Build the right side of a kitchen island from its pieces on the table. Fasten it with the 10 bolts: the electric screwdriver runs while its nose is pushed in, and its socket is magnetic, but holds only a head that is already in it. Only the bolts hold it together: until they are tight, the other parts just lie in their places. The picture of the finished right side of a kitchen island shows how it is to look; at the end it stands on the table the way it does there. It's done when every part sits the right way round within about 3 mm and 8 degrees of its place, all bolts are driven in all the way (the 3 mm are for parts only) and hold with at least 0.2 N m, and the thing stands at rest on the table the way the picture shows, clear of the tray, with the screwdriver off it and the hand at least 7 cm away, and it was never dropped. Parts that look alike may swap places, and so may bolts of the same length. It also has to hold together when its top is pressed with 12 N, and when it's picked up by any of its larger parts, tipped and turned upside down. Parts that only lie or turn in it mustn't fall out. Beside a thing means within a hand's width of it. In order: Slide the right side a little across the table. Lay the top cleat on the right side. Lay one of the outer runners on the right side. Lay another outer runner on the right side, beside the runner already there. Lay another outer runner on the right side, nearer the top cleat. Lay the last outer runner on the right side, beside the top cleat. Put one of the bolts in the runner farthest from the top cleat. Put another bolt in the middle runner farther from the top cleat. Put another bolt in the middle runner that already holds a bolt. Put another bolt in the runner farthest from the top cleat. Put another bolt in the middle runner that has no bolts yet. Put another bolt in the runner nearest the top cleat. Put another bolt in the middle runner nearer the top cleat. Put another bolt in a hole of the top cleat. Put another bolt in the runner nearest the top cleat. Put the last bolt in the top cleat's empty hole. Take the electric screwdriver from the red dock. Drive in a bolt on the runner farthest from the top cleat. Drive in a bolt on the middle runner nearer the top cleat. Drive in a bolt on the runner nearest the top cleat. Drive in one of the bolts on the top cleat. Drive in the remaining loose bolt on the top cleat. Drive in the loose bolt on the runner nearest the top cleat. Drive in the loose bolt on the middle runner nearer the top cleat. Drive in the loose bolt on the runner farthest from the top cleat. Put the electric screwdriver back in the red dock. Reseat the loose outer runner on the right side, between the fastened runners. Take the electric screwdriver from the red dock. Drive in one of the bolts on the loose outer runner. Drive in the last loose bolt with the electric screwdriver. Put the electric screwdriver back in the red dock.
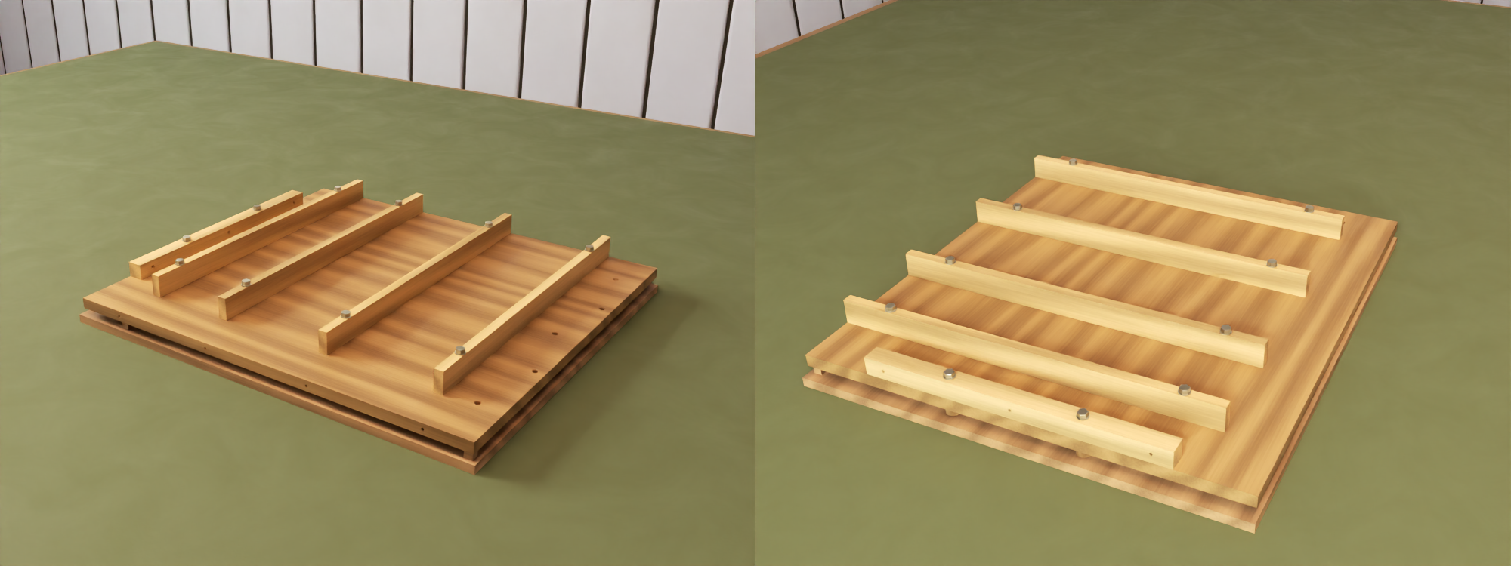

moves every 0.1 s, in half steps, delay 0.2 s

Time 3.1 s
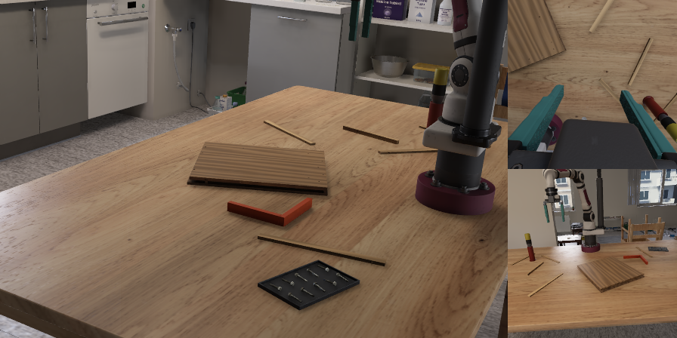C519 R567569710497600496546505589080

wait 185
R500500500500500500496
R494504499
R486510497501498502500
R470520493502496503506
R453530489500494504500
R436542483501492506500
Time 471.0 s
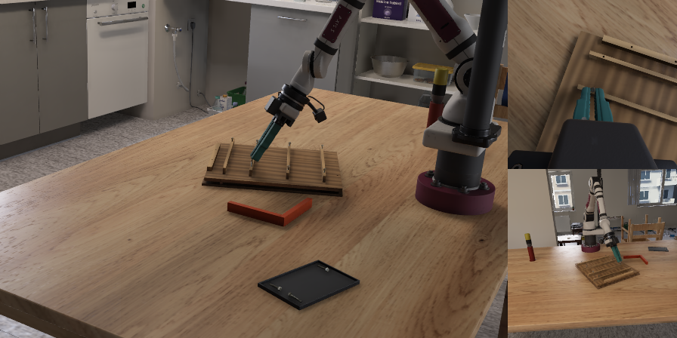C519 R501630638452587486477503597006

hold
hold
hold
hold
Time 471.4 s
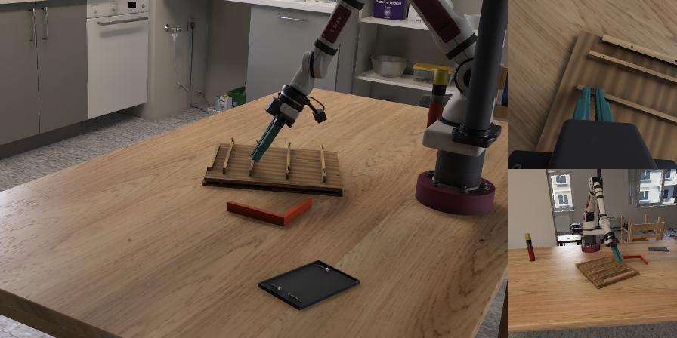C519 R501630638452587486477503597006

R500502500
R500504500
R500508500
R499510498
R499510498
R500508500
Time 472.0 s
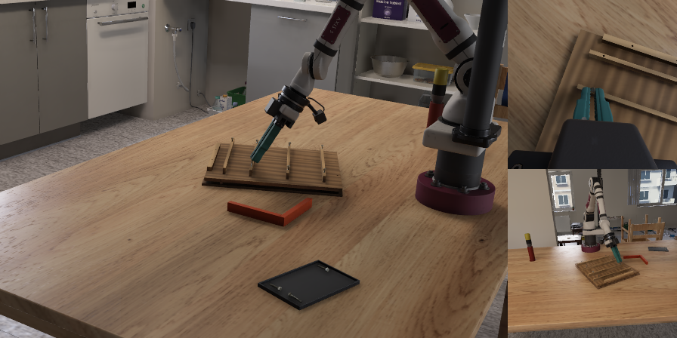C519 R501631638452587486477503597006

R500508500
hold
hold
hold
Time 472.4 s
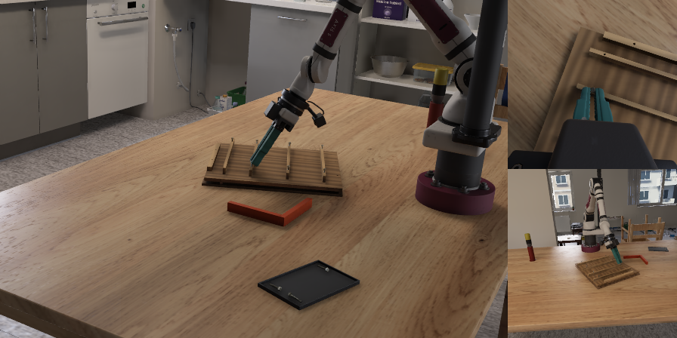C519 R501633638452587486477503597006

hold
hold
hold
R500502500
R500504500
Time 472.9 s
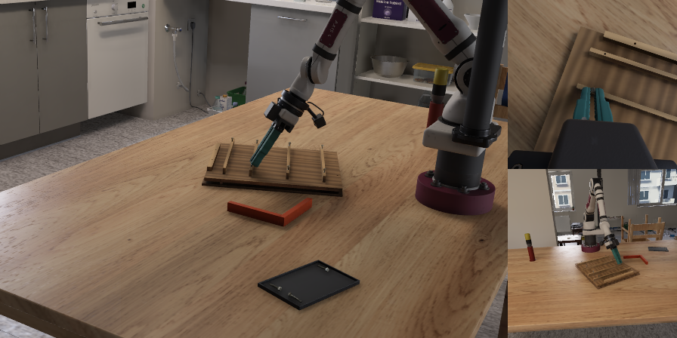C519 R501633638452587486477503597006

R500506500
hold
hold
hold
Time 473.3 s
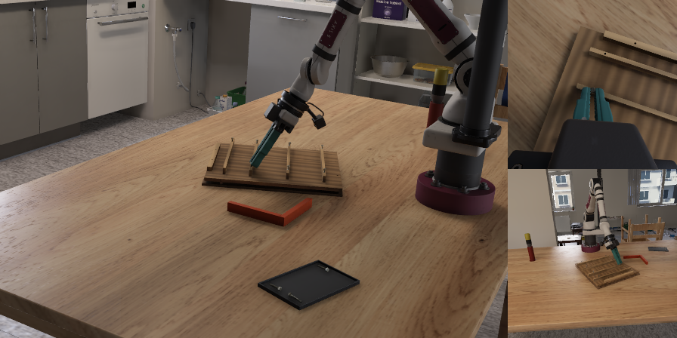C519 R501633638452586486477503597006

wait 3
R500502500
R500498500
R500496500
hold
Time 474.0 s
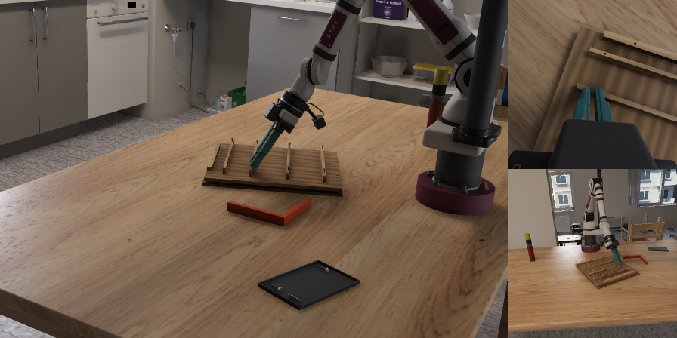C519 R501633638452587486477503597006

R503500501
hold
hold
hold
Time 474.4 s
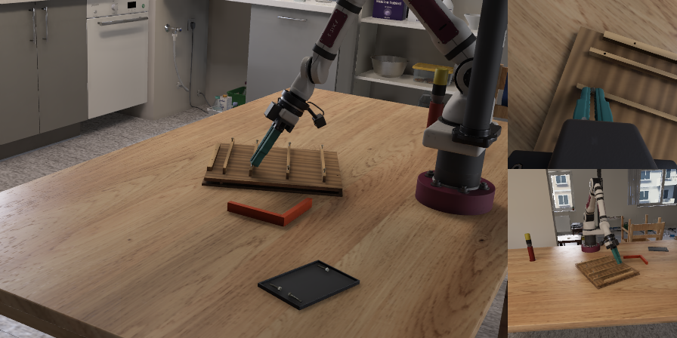C519 R501633638452587486477503597006

hold
hold
hold
R499500498
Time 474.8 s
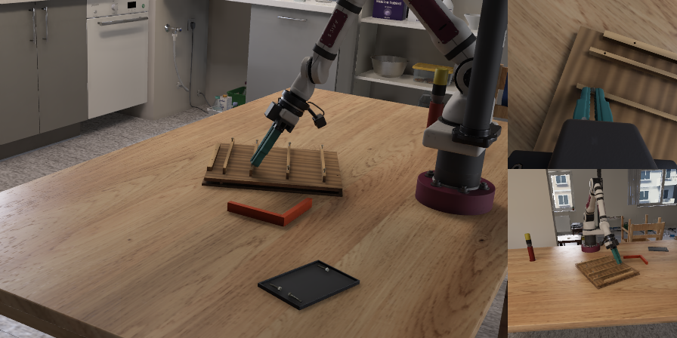C519 R501633638452587486477503597006

R499500498502500499500
hold
hold
hold
hold
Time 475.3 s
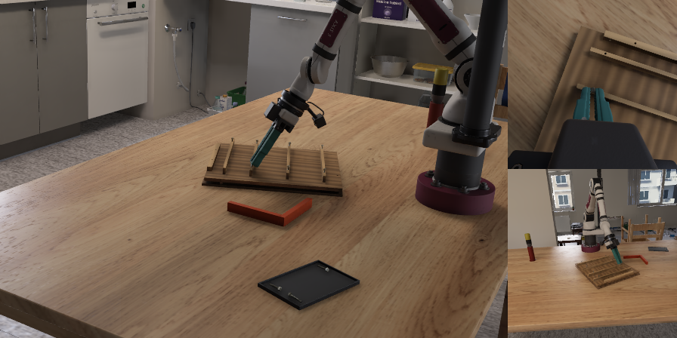C519 R501633638452587487477503597006

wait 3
R500502500
R500504500
R500506500
hold
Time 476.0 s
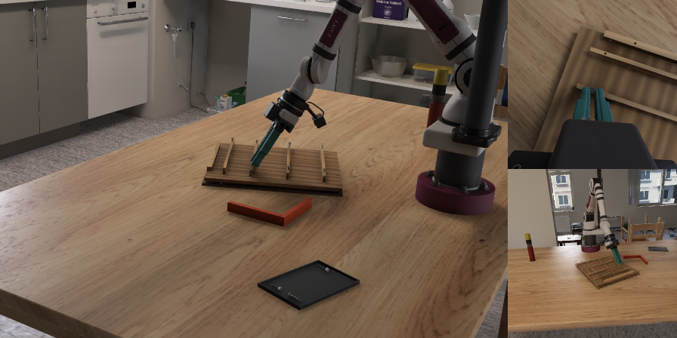C519 R501633638452587487477503597006

hold
hold
hold
hold
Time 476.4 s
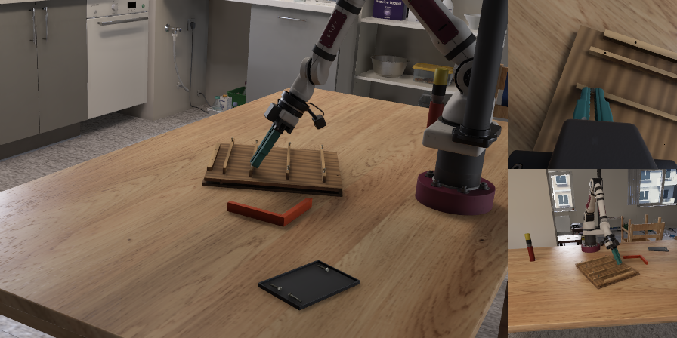C519 R501634638452587487478502597006

R500502500500500500507
hold
R500500500
hold
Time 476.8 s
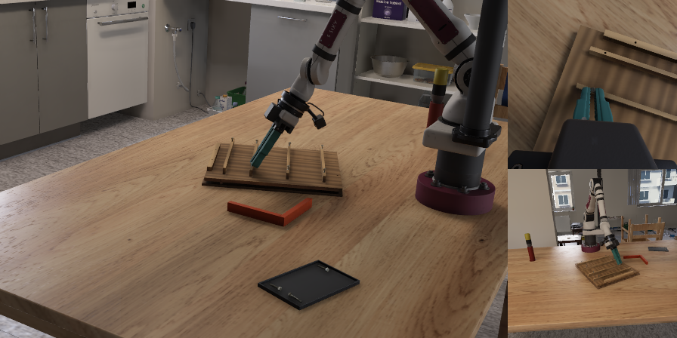C519 R501634638452587487477502597010

hold
hold
hold
hold
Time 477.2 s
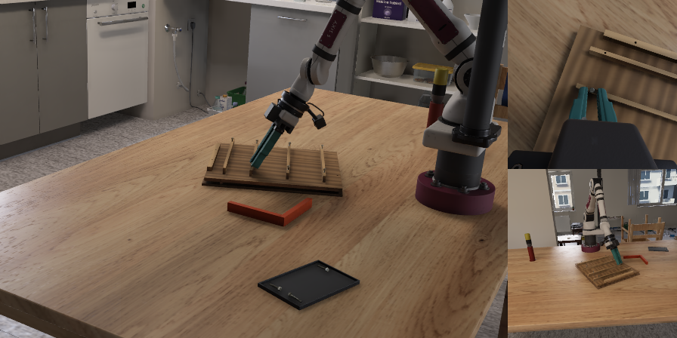C519 R501634638452587487478502597013

hold
hold
hold
hold
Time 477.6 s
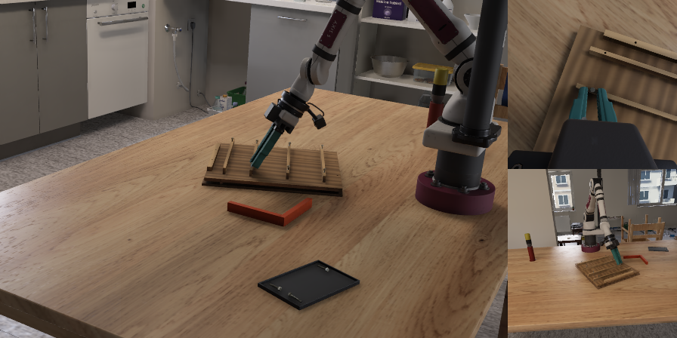C519 R501634638452587487477502597013

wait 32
R500498500500500500497
R500496500
R503492501
R504488500
R506484499500498500500
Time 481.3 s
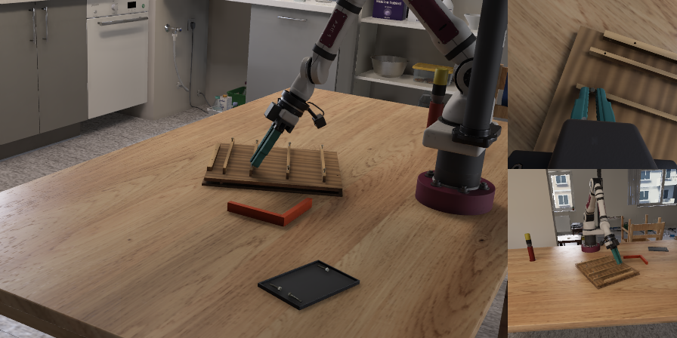C519 R501633638452587487477502597010

R507484493500496500500
R506484482498490501500
R502490461497478502500
R499496437496468505500
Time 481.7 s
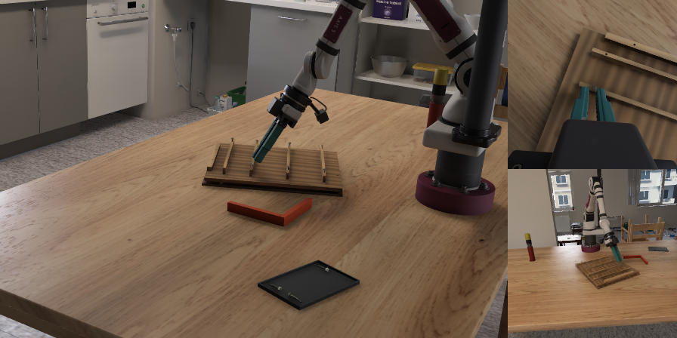C519 R503629636452587485474503597010

R497502415494456506500
R497504396494446506500
R501504384495442503500
R508506380496440500500
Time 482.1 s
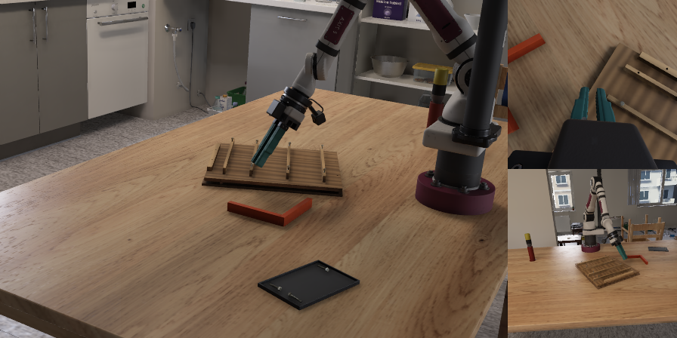C519 R502629619456584469447504585010

R515506380496438498500
R521508381498438497500
R526506383501440494500
R529506383505442492500
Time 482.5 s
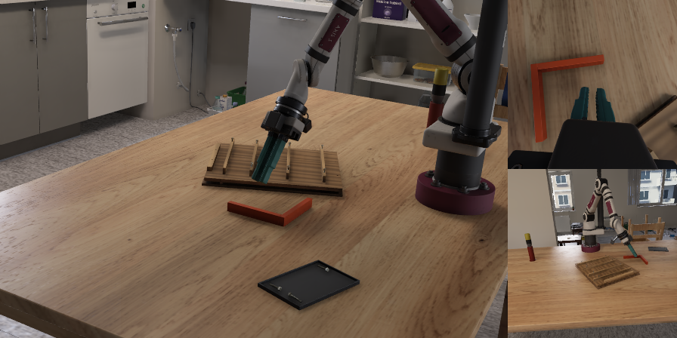C519 R506630593474584453417505555010

R533508386509444492500
R537510390513446494500
R538510394516448495500
R537510397518452496500
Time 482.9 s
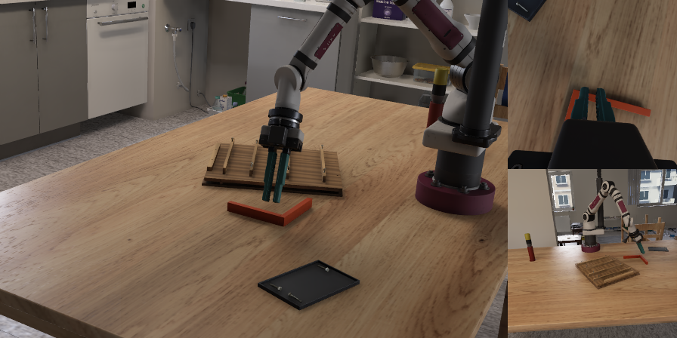C519 R514633569498589454402507519010

R541512399522454498500
R544510400524456501500
R545510402525458506500
R547512405526460508500
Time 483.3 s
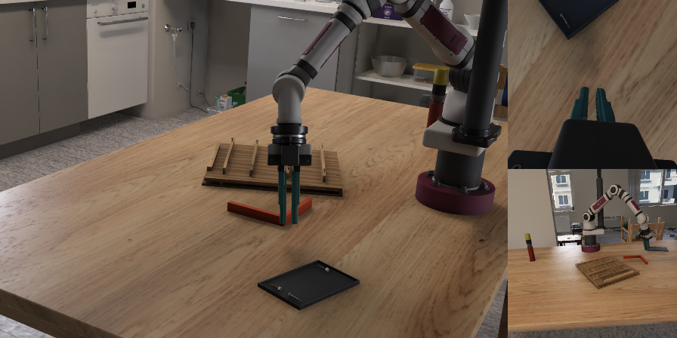C519 R523635549512595471401509487010

R546512410525464510500
R542510420525470513500
R535512436518476514500
R527512453512484511500
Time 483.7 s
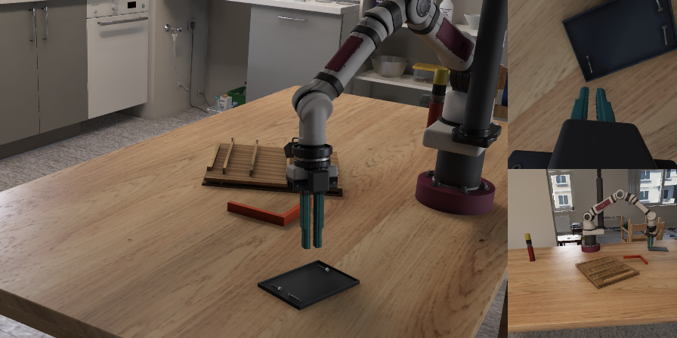C519 R533638531510599494407507463010

R515510472507490507500
R508508486
hold
hold
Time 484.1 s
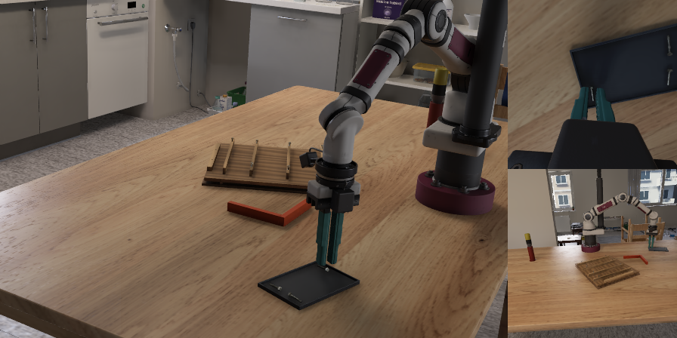C519 R537640525504600501410504456010

hold
R500500500500500500500
hold
hold
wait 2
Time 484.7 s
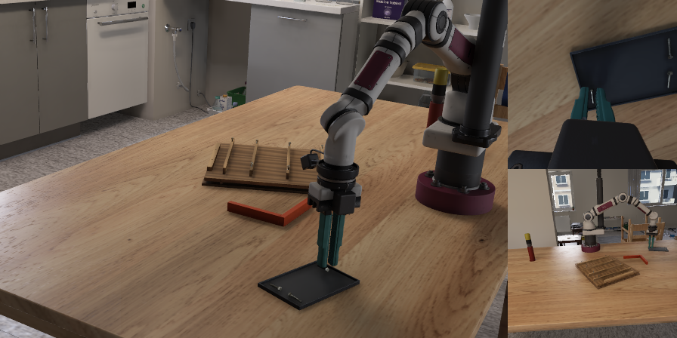C519 R537640525504600501410504456010

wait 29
R500502500
R500508500500502500500
R500512500500504500500
R500510500
R498506501
R497504499
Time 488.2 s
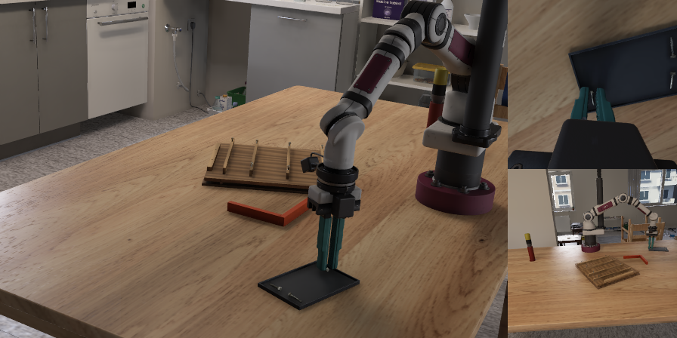C519 R537642525504600501409504458010

R493502497
hold
R495504496
R496506498
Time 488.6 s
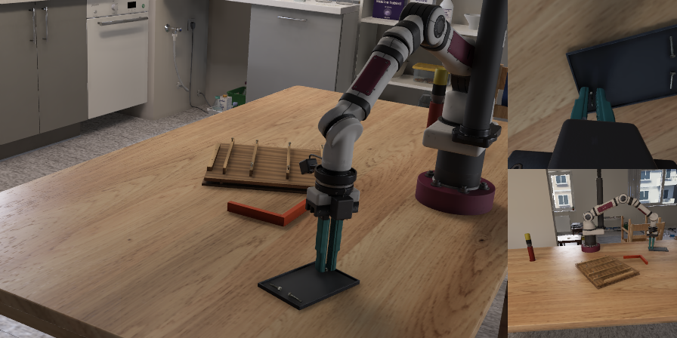C519 R536643524504600501409504458010

R499506498
R500504500
hold
hold
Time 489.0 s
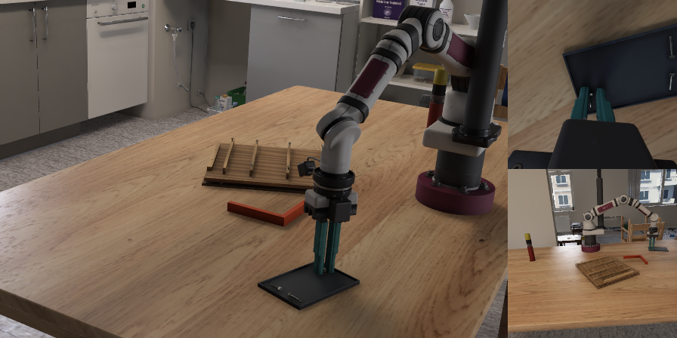C519 R536644524504600501409504458010

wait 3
R500502500500500500497
hold
R500502500500500500497
hold
hold
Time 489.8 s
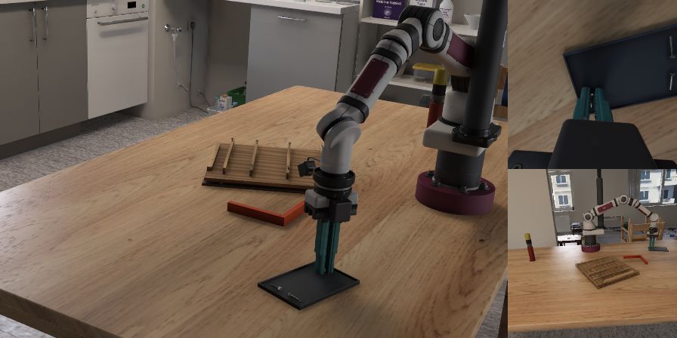C519 R536644524504600501409504458006

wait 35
R500500500
R500496500500502500500
R500492500500504500505
R500486500500510500500
R500484500500518500500
R500482500500530500500
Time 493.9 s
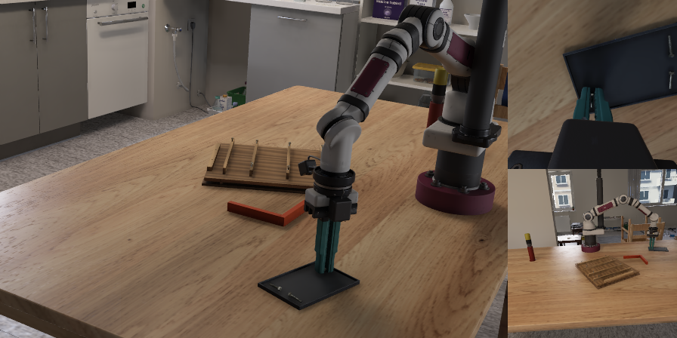C519 R536643524504600501409504460006

R500482500500542500500
R500486500500552500500
R498488501500558500500
R498490501500560500500
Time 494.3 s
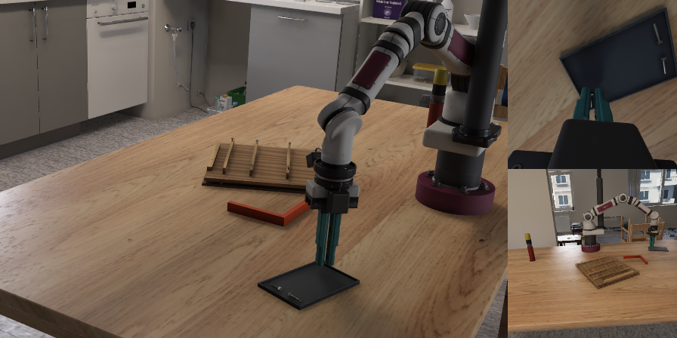C519 R535639524504600500402504483006

R497492499499562498500
R499492498499564498500
R500494500500564500500
R500494500500562500500
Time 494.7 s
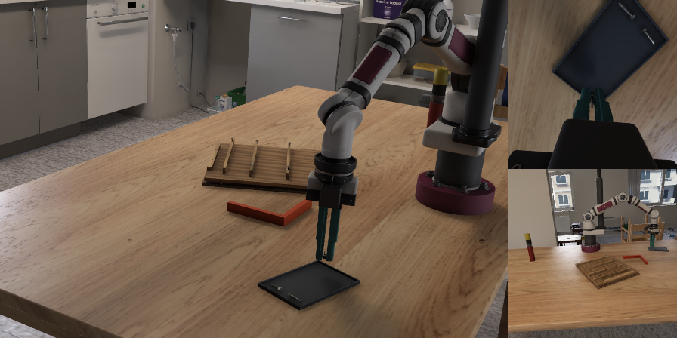C519 R534637525504600498404504527006

R500496500500562500500
R498496501500564500500
R498496501500564500500
R499498498499564498500
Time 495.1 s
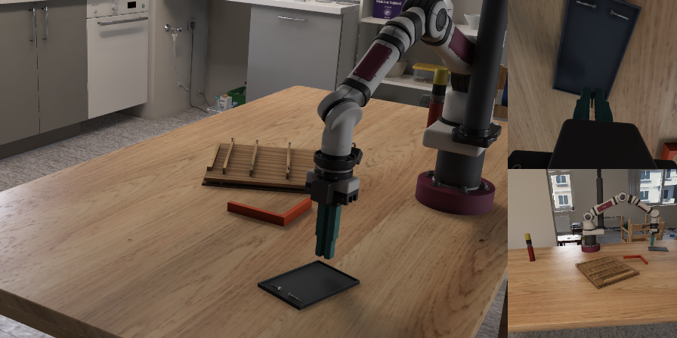C519 R534636525502600496425504566006

R499500498499564498500
R500502500500564500500
R501502502500562500500
R500504500500562500500
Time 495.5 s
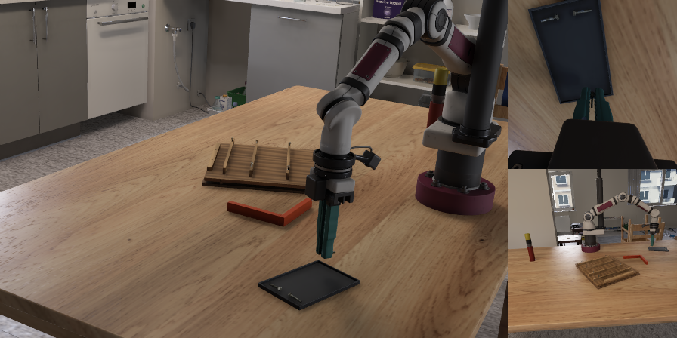C519 R534636526501600495463505593006

R500504500500564500500
R500506500500564500500
R500508500500564500500
R497508499500564500500
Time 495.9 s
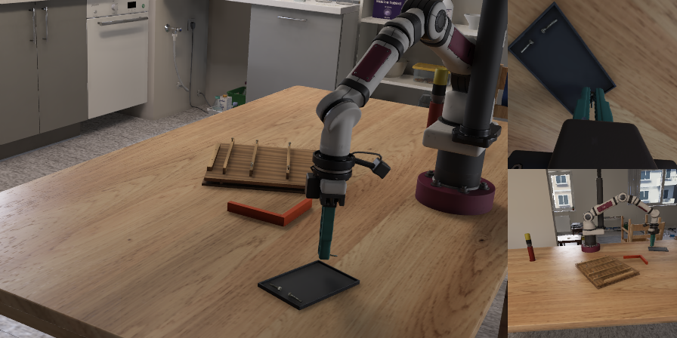C519 R534636527499600496508504600006

R498508501498562501500
R498510501498560501500
R500512500500554500500
R500514500499544498500
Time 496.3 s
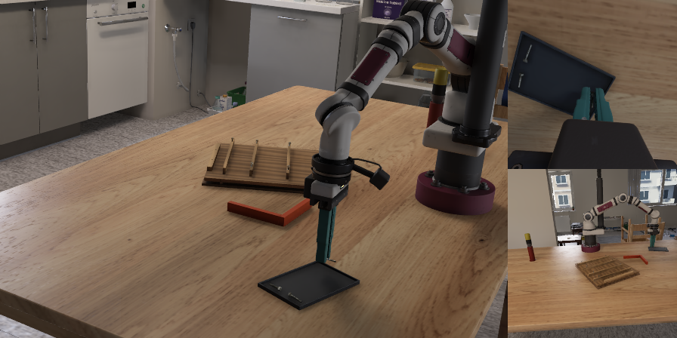C519 R535638527497600497551505586006

R499516498498534501500
R500516500500524500500
R500516500500514500500
R498512501
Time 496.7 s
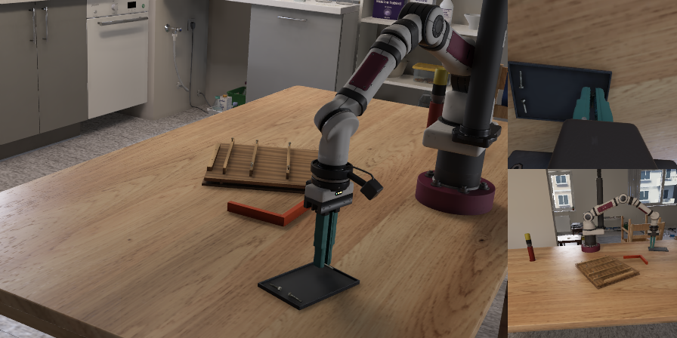C519 R535641527496600498574505567006

hold
R500502500
hold
hold
